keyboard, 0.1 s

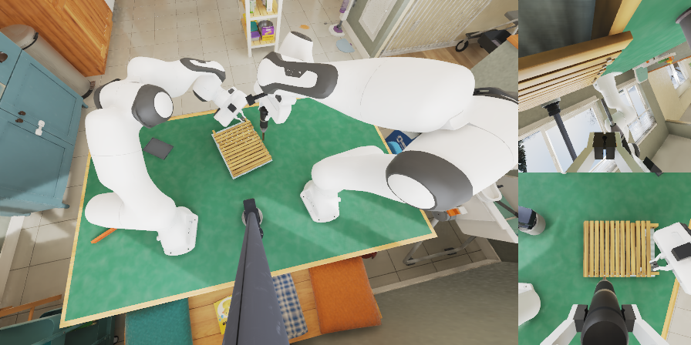R 21 575 489, -35 92 -18, -46 0 89, 36. L -92 761 611, 73 35 -59, 69 -38 62, 2. Camera 887, 0 93 36, 100 0 0

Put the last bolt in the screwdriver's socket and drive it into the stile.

R> r12 w18 q2 x36 L> d15 r2 w4 k4 q1 z2
